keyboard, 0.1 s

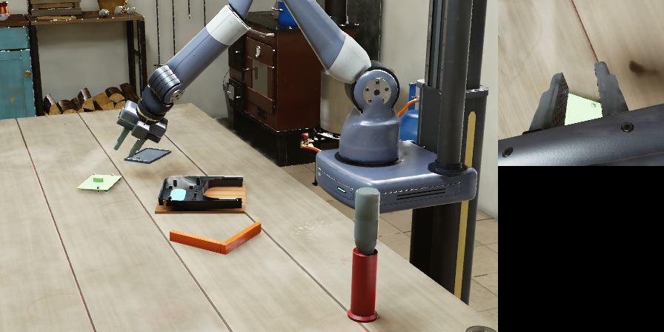R -309 538 1849, -53 78 33, 85 50 16, 30. Base. Camera 604, 0 30 95, 100 1 0

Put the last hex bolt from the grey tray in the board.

> d2 f1 w11 i4 q3
